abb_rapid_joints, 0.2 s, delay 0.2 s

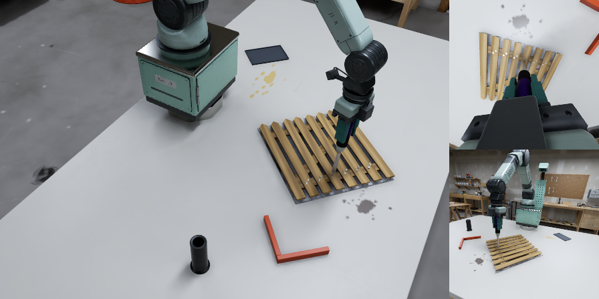R joints 1 44 -5 93 5 43 9, 528 -70 181, 0 0 -100, -30 -96 0, 29. Camera 681 -920 958, -36 59 -72, 85 52 0
MoveAbsJ [0.8,44.5,-5.2,92.6,5.1,43.5,9.0], vmax, fine, tool0;
g_MoveTo 29.4;

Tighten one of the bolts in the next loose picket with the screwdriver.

MoveAbsJ [0.7,45.0,-5.1,92.7,5.2,42.9,9.0], vmax, fine, tool0;
g_MoveTo 0.0;
